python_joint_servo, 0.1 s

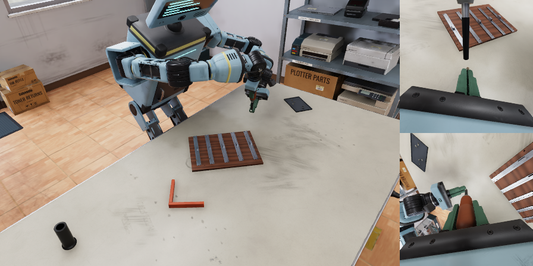R joints 127 4 -96 66 124 -77 42, 519 88 212, -25 37 -89, 22 -88 -43, 31. L joints 76 61 -66 114 95 -43 135, 471 166 62, 19 -73 -66, -98 -20 -6, 2. Torso joints 385. Base. Camera 1162 -928 851, -57 58 -59, 74 67 -5
right.servo_j([2.213, 0.069, -1.674, 1.153, 2.159, -1.336, 0.734])
right.gripper.move(0.031)
left.servo_j([1.318, 1.065, -1.145, 1.982, 1.664, -0.746, 2.361])
left.gripper.move(0.002)
torso.move(0.385)
base.move(0.000, 0.000, 0.000)

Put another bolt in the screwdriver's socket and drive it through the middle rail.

right.servo_j([2.273, 0.056, -1.706, 1.148, 2.208, -1.332, 0.733])
right.gripper.move(0.000)
left.servo_j([1.343, 1.078, -1.131, 2.017, 1.663, -0.751, 2.467])
left.gripper.move(0.000)
torso.move(0.370)
